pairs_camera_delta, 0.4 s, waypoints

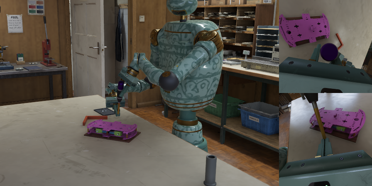R -125 119 1950, 20 68 -70, -97 5 -23, 2. L -109 -2 1844, -52 83 20, -61 -53 60, 31. Base. Camera 626, 1 -97 -23

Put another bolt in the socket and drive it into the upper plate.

R: position x=+0 y=-2 z=-1 rotation rx=-0.6 ry=+0.0 rz=-0.2 grip=-2 | L: position x=+0 y=+3 z=+2 rotation rx=-0.1 ry=+0.1 rz=-0.1 grip=-10
